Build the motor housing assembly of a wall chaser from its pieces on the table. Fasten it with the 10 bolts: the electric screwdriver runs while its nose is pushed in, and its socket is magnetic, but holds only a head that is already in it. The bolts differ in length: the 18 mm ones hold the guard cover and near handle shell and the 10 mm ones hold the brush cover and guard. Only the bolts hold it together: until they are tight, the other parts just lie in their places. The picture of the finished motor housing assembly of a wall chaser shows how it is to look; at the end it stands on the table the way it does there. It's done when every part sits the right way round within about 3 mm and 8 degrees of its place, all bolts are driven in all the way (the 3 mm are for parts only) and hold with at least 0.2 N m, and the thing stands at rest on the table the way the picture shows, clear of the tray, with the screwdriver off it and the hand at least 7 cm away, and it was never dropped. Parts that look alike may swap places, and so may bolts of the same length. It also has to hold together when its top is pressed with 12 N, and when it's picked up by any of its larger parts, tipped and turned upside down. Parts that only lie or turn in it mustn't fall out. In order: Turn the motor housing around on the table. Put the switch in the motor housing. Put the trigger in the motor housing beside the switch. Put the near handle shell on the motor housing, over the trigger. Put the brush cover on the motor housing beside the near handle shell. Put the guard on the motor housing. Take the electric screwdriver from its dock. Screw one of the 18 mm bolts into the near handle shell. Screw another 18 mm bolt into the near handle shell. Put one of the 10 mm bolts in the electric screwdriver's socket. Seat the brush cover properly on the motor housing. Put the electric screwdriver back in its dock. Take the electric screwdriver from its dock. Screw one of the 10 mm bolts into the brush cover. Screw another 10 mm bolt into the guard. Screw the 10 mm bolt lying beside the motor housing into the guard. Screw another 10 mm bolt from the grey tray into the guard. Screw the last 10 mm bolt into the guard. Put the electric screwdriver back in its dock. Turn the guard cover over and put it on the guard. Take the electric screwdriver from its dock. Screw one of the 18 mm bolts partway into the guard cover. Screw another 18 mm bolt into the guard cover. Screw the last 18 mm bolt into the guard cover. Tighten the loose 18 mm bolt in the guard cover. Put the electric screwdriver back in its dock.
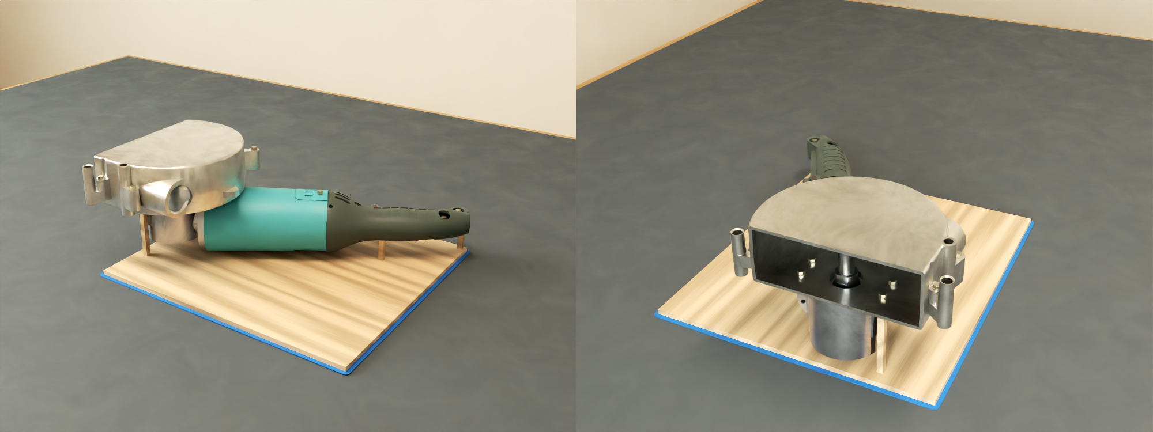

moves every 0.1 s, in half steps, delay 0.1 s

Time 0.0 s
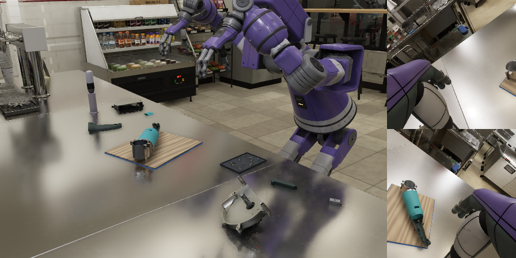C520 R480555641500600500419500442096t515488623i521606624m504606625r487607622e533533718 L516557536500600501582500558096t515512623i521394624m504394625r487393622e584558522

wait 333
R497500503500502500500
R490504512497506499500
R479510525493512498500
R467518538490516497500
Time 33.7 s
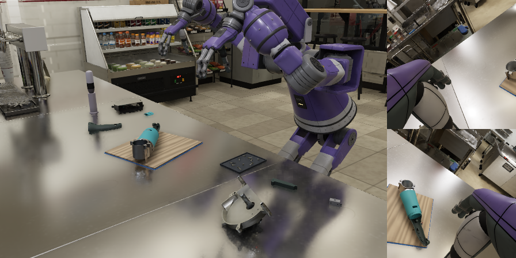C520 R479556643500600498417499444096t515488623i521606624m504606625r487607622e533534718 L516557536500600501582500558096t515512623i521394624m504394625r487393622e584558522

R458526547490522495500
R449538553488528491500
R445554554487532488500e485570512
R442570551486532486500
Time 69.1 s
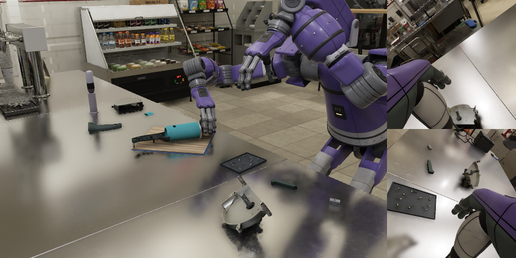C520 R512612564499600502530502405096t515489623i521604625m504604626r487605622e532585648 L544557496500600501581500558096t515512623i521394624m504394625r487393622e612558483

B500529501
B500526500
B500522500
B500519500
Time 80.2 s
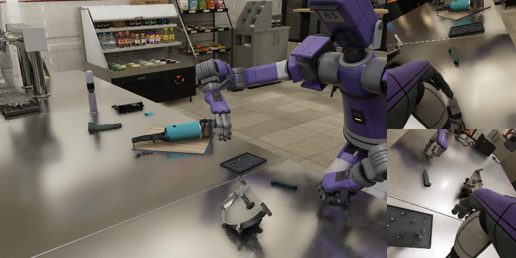C520 R523612548499600502531502405096t515489623i521604625m504604626r487605622e544585631 L599640475514594531590501456024t515480624i515426625m506457574r490460566e685600458

Lt500496500i500504500
Li500504500
Lt500496500i500504500
Lt500496500i500504500
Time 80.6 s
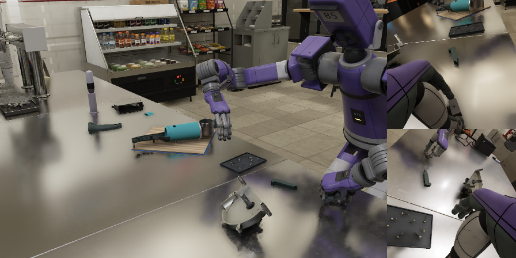C520 R523612548499600502531502405096t515489623i521604625m504604626r487605622e544585631 L599640475514594531590501456018t515476624i516430625m506457574r490460566e685600458

Lt500496500i500504500
Lt500496500i500504500
Lt499496500i499502500
Lt500499500
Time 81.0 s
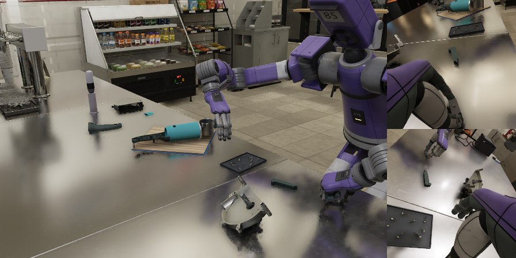C520 R523612548499600502531502405096t515489623i521604625m504604626r487605622e544585631 L599640475514594531590501456013t515473625i515433626m506457574r490460566e685600458

Lt500494498i501507498m500500499r500500499
Lt501488497i502513497m500500497r500500497
Lt501486496i502515496
Lm500500497r500500497
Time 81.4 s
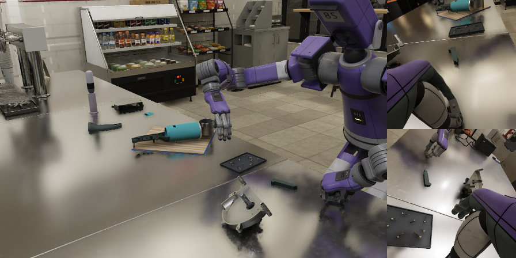C520 R522612548499600502531502405096t515489623i521604625m504604626r487605622e544585631 L599640475514594531590501456012t516472624i516434625m506456572r490460564e685600458

Lt501485496m500500497r500500497
Li502514496m500500497
Lm500500497r500500497
Lm500500497
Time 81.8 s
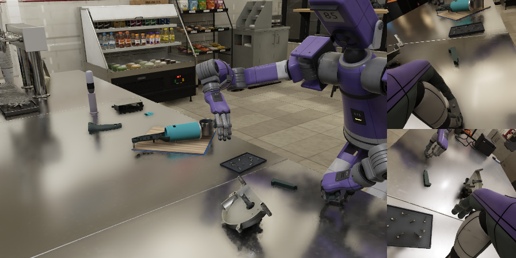C520 R523612548499600502531502405096t515489623i521604625m504604626r487605622e544585631 L599640475514594531590501456011t516472624i515435625m506456568r490460560e685600458

Lm500500497r500499497
Lt500486496m500500497
Lm500500497r500499498
Lm500499498r500499499
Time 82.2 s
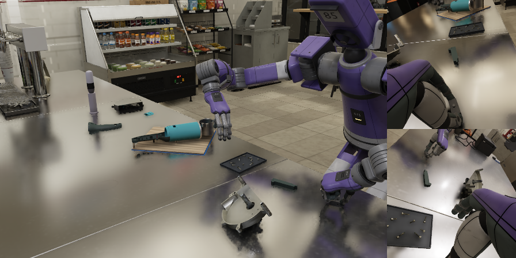C520 R523612548499600502531502405096t515489623i521604625m504604626r487605622e544585631 L599640475514594531590501456011t515472624i515435625m506456564r490459557e685600458

Lr500499499
Lm500499499r500499499
Lt501486496
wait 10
L500498500
L500490500
L500476500
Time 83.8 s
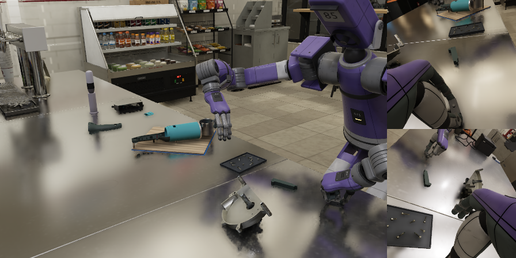C520 R523612548499600502531502405096t515489623i521604625m504604626r487605622e544585631 L599640475514594531590501456012t515472624i515435625m506455563r490457556e685600458

L502458499
L502446499
L500448500
L499458498
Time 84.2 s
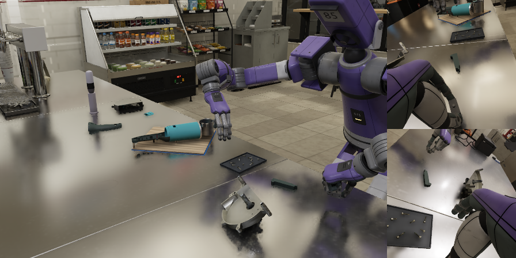C520 R523612548499600502531502405096t515489623i521604625m504604626r487605622e544585631 L599632475514594531590501456012t515472624i515435625m506455563r490457556e685597457

L499478498
hold
hold
hold
hold
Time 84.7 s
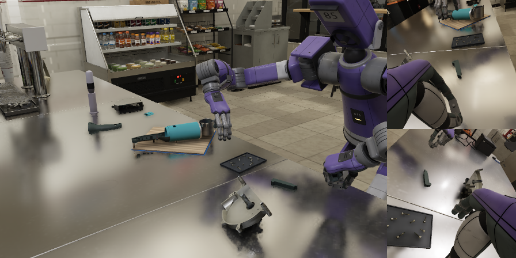C520 R523612548499600502531502405096t515489623i521604625m504604626r487605622e544585631 L599626475514594531590501456012t515472624i515435625m506455563r490457556e684596456

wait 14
B500496500
B500490500
B500483500
B500477500
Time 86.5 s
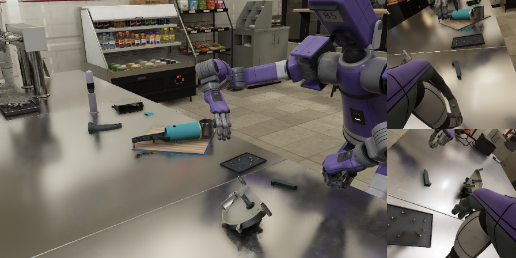C520 R521612550498600502531503405096t515489623i521604625m504604626r487605622e542585635 L598626477514594531590501456012t515472624i515435625m506455563r490457556e682596459

B500473500
B500470500
B500467501
B500466501
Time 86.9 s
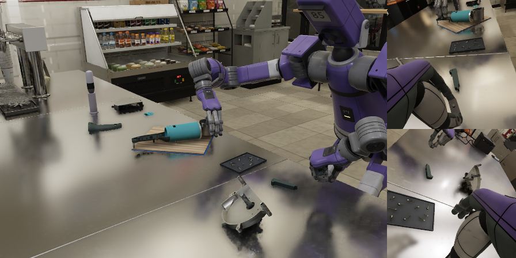C520 R514612560499600502531502405096t515489623i521604625m504604626r487605622e534585645 L591626487514594531590501456012t515472624i515435625m506455563r490457556e674596470

B500466500
B500467500
B500471500
B500475500
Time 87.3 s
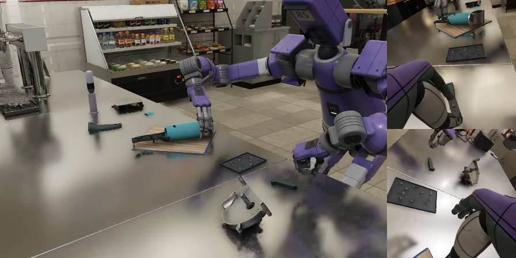C520 R506612571499600502531502405096t515489623i521604625m504604626r487605622e528585654 L583626498514594531590501456012t515472624i515435625m506455563r490457556e668596479

B500481500
B500487500
B500493500
B500498505
